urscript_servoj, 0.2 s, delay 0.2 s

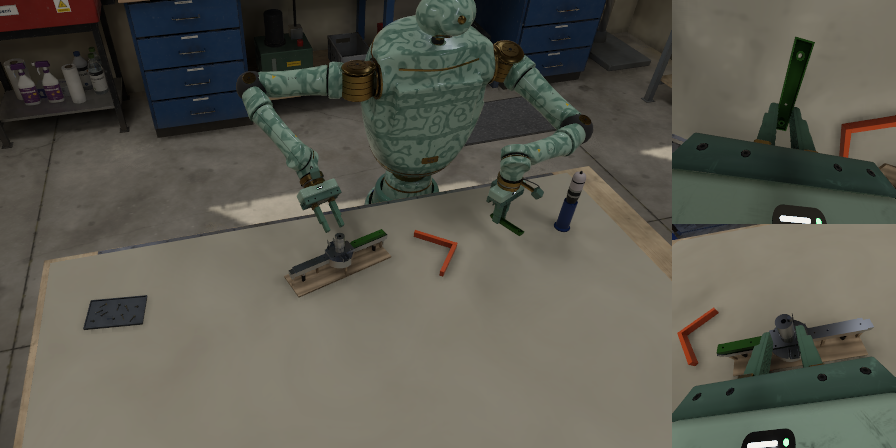R joints 101 108 -117 131 -147 19 34, 441 -410 132, 81 21 -55, 26 -96 1, 34. L joints 79 27 -78 103 111 -117 -44, 472 90 70, -1 -1 -100, 41 -91 1, 17. Torso joints 248. Base. Camera 1551 -713 1159, -72 20 -66, 27 96 0
servoj([1.7710, 1.8856, -2.0348, 2.2823, -2.5719, 0.3336, 0.5925]) # right
rq_move(177) # right
servoj([1.3773, 0.4772, -1.3577, 1.8058, 1.9309, -2.0400, -0.7637]) # left
rq_move(215) # left
set_torso([0.248])
set_base([0.000, 0.000, 0.0000])

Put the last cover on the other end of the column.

servoj([1.2357, 1.8497, -1.3695, 2.2764, -1.7302, 0.4860, -0.3157]) # right
servoj([1.3141, 0.4902, -1.2242, 1.8196, 2.0007, -1.8502, -0.7129]) # left
rq_move(254) # left
set_torso([0.249])
set_base([0.000, 0.000, 0.0001])
